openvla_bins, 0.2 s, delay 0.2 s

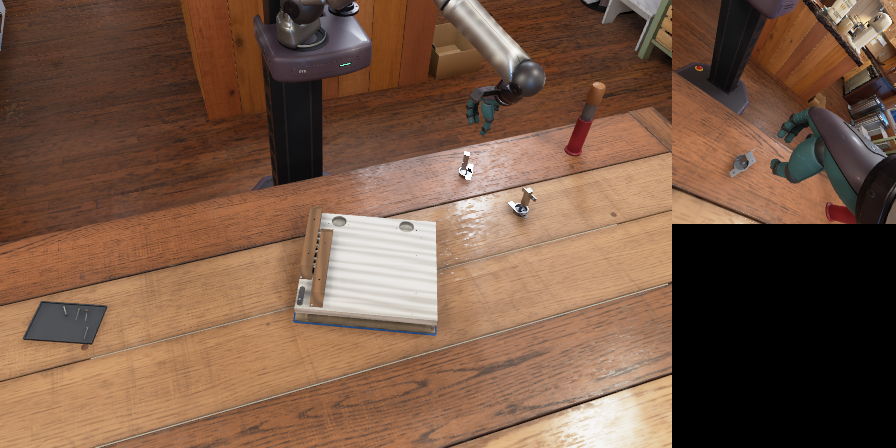R 365 -254 1502, 0 67 75, -32 -71 63, 35, tips 15 22 124, 23 72 125, 6 72 125, -10 40 66, -21 39 59. Base. Camera 1087, 1 -68 -74

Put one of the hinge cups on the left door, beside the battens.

121 130 128 129 108 106 92 128 128 128 128 128 128 128 128 128 128 128 128 128 128 128 128 128 128
